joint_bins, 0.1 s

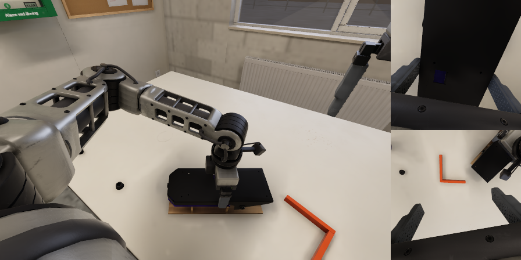R joints 109 21 -74 92 -71 111 -104, 399 -59 374, 0 0 -100, 0 100 0, 110. L joints 81 43 -98 118 -106 82 23, 373 146 76, 5 4 -100, -81 -58 -6, 105. Torso joints 383. Base. Head 35 40. Camera 110 49 505, 63 44 -64, 57 -82 0

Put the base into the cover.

128 128 128 128 128 128 128 255 128 128 128 127 129 127 126 209 128 128 128 128 128 128
